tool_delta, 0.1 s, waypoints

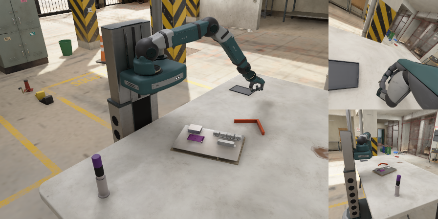R 547 764 1596, 1 98 22, 99 -4 15, 0, tips 18 39 106, 20 52 108, 7 44 69. Base. Camera 815, -2 48 88, 100 4 0

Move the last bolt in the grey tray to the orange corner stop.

R451487488500500501500t500502499i500498499m500500501 B500500501
